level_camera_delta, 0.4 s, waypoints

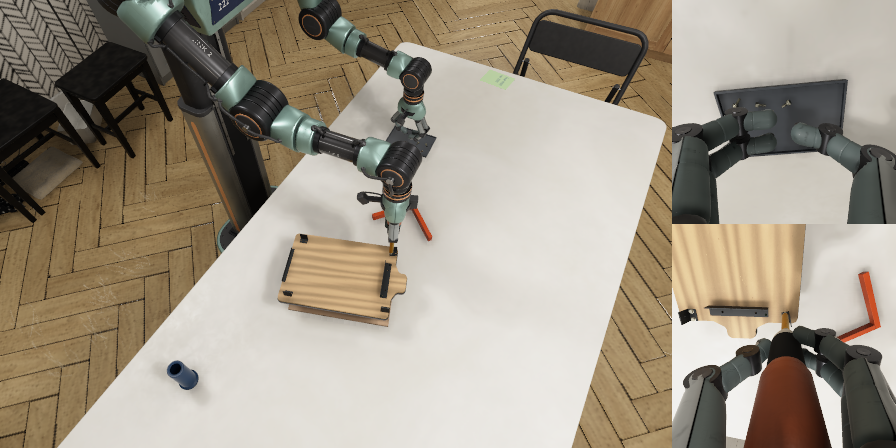R 89 881 569, 0 100 2, 11 -2 99, 18, tips 0 -18 145, 12 16 146, -12 18 146. L 180 1038 1033, -1 100 0, -81 -1 58, 11, tips 0 15 129, 12 -14 130, -12 -13 131. Base. Camera 1088, -4 83 56, 100 5 0

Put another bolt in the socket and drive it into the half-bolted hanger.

R500496500501500499485t500532483i500475488m500473488 L500500500500500500499t500499500i500500500m500501500 B500500500
